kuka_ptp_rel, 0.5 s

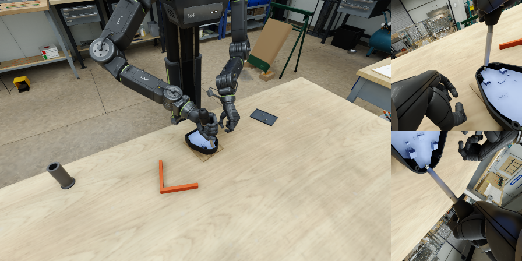R joints 27 53 -55 95 -26 -11 -4, 598 -245 159, 94 -23 -27, 19 97 -15, 0, tips 31 55 86, 16 29 61, 5 29 62, -8 25 60, -19 28 58. L joints 19 -2 -51 79 -10 -57 68, 486 -108 44, 3 -34 -94, -100 -8 0, 5, tips 14 -27 91, 15 -51 92, 6 -37 62, -9 -34 56, -18 -33 50. Torso joints 805. Base. Camera 947 -495 617, -63 34 -70, 49 87 -1

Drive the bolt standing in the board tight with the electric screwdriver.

R: PTP_REL {A1 -0.66, A2 -0.82, A3 0.59, A4 -0.69, A5 -0.71, A6 0.28, A7 -0.08}
R: SET_index({index_x 0.9, index_y 0.1, index_z 1.1})
L: GRIP(4.7)
